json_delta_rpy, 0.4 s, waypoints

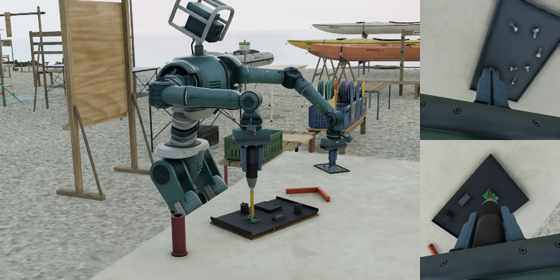R 459 -496 960, 0 -1 -100, -82 -57 0, 36. L 510 342 776, -5 5 -100, -64 -77 0, 2. Base. Camera 1062 -1982 1379, -44 88 -20, 90 44 -3

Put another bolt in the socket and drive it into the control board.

{"right": {"position": {"x": 0.8, "y": 0.3, "z": -3.6}, "rotation": {"roll": 0.0, "pitch": 0.0, "yaw": 0.1}, "grip": 0.00}, "left": {"position": {"x": -0.1, "y": 0.2, "z": 0.0}, "rotation": {"roll": -0.1, "pitch": -0.1, "yaw": -0.1}, "grip": 0.00}, "base": {"forward": 0.0, "left": -0.2, "turn_left": 0.0}}
